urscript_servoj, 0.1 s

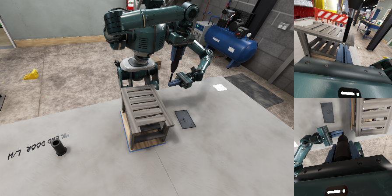R joints 117 13 -85 90 -63 100 -99, 387 9 404, 0 0 -100, 0 -100 0, 37. L joints 43 51 -63 113 -39 36 -83, 386 18 229, 0 -99 -11, -100 0 0, 2. Torso joints 396. Base. Camera 914 -435 735, -63 36 -69, 41 90 10
servoj([2.0456, 0.2225, -1.4912, 1.5744, -1.1025, 1.7422, -1.7289]) # right
rq_move(170) # right
servoj([0.7518, 0.8974, -1.1030, 1.9640, -0.6849, 0.6244, -1.4459]) # left
rq_move(251) # left
set_torso([0.396])
set_base([0.000, 0.000, 0.0000])

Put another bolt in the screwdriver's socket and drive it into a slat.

servoj([2.0375, 0.2282, -1.4937, 1.5960, -1.1068, 1.7313, -1.7169]) # right
rq_move(254) # right
servoj([0.7536, 0.8985, -1.1029, 1.9657, -0.6852, 0.6238, -1.4434]) # left
rq_move(255) # left
